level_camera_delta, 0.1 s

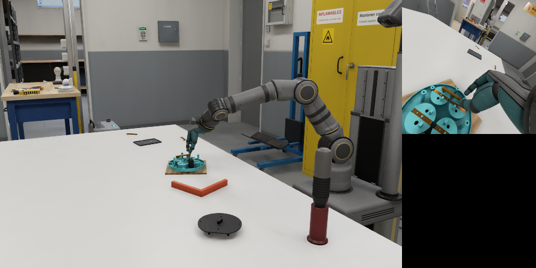R -48 388 1357, -29 95 -8, -39 -4 92, 5, tips 13 26 104, 13 52 105, 5 36 61. Base. Camera 448, 0 23 97, 100 1 0

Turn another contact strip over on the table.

R500484501500500500501t500500500i500500500m500501501 B500500500
